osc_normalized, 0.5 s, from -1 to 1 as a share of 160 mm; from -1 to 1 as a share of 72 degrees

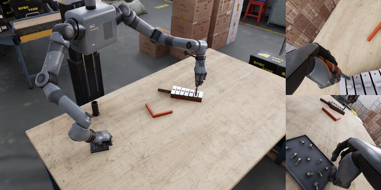R 517 -376 23, 0 11 -99, 32 94 10, 3, tips 18 33 108, 25 60 109, 6 43 75, -13 40 67. L 657 297 155, -2 3 -100, -71 71 3, 21, tips 17 -28 123, 25 -65 124, 6 -66 123, -14 -43 56. Base. Camera 1245 -892 991, -53 60 -59, 75 66 -1

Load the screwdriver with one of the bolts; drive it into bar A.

[0.000, 0.000, 0.000, 0.000, 0.000, 0.000, 0.95, 0.000, 0.000, 0.000, 0.000, 0.000, 0.000, 0.000, 0.000, 0.000, 0.000, 0.000, 0.000, 0.001, 0.002, 0.035, 0.000, 0.000, 0.000, 0.86, 0.000, 0.000, 0.000, 0.000, 0.000, 0.000, 0.000, 0.000, 0.000, 0.000, 0.000, 0.000, 0.000, 0.000, 0.000]
